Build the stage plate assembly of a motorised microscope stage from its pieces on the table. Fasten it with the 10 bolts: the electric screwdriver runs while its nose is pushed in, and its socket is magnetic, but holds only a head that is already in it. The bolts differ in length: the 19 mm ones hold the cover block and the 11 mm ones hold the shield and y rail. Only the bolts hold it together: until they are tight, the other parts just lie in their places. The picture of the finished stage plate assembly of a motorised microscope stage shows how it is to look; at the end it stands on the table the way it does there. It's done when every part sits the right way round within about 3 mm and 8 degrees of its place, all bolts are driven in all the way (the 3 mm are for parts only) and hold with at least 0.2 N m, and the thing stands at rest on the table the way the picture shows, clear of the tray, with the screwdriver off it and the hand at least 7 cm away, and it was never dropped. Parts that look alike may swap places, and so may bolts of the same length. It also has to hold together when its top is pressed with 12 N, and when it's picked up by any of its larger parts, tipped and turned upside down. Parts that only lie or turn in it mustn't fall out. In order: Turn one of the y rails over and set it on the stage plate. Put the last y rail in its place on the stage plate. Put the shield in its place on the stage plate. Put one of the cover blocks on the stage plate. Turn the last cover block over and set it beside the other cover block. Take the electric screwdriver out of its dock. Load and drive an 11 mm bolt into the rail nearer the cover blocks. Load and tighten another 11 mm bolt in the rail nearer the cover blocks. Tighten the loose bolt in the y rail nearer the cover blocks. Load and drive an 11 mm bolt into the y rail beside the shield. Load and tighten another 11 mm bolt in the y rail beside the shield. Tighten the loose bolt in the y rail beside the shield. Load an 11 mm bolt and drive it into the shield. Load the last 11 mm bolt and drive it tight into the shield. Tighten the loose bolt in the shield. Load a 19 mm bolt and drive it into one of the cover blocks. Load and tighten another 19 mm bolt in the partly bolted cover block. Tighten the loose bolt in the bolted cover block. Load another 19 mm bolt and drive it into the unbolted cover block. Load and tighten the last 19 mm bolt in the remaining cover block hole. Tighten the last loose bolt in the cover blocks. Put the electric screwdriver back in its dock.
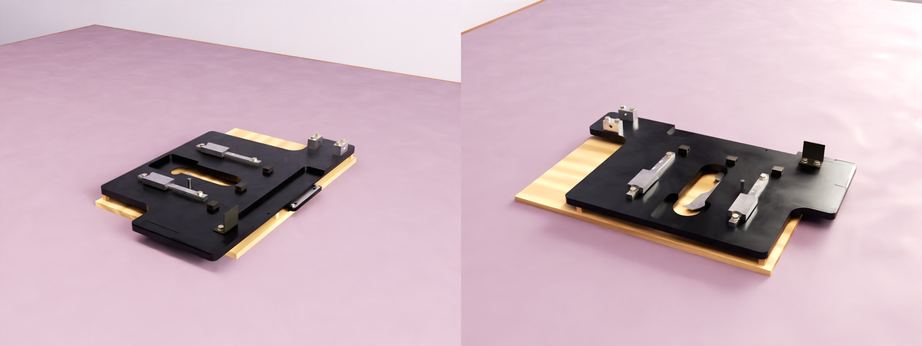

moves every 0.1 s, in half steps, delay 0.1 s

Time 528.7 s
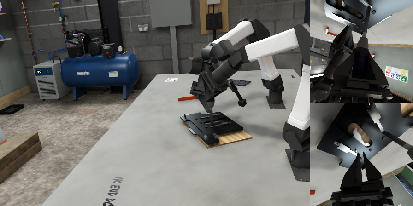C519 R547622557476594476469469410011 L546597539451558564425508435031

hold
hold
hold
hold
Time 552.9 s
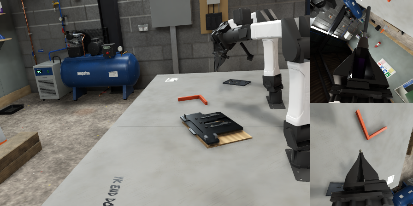C519 R570598649458589483410461519002 L566552585449514585437561452031

R478422344440524510500
R489426347439522506500 L497448511
R495436359440520503500
R500448377443516498500
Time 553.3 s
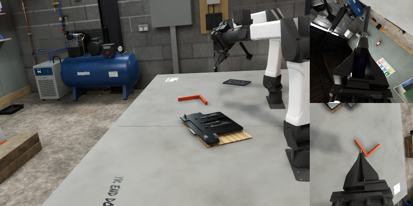C519 R566589628450581469415460534002 L565551586448512585437562453031

R504458396449514497500
R506468417455512495500
R508476437463510494500
R506480452472508496500
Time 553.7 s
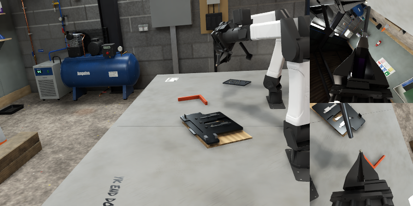C519 R566583613448573456417469546002 L565551586448511585437562453031

R505484467
hold
hold
hold
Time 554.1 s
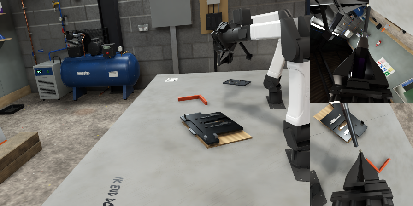C519 R566581609448570451418475551002 L565551586448511585437562453031

hold
hold
hold
hold
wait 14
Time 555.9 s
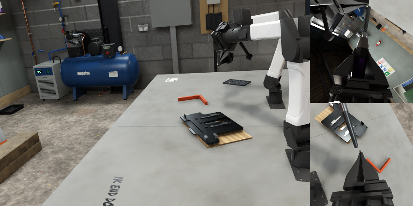C519 R566581609448570451418476552002 L565551586448511585437562453031

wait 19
L495452510523496501500
L487450512526494503500
L484450515
L482450518526494503500
L484452517526494503500
L488452514
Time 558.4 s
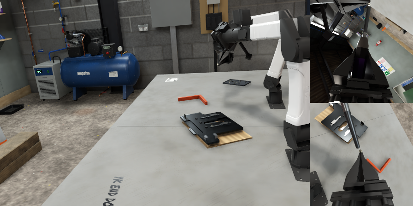C519 R566581609448570450418476552002 L564551586447510584438563454031

hold
hold
hold
hold
